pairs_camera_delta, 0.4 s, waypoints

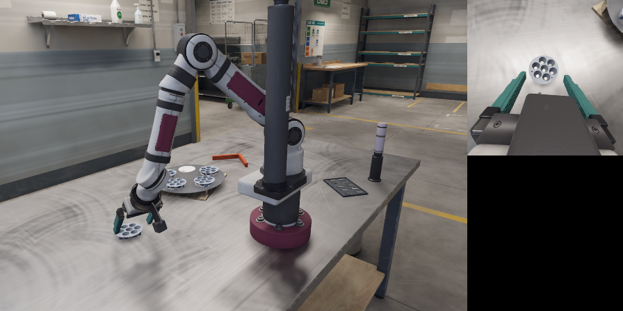R -270 187 891, -39 58 72, 80 -17 57, 80. Camera 510, -1 -94 -33

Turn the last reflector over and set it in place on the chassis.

position x=-14 y=-14 z=+10 rotation rx=-20.8 ry=+12.6 rz=-8.6
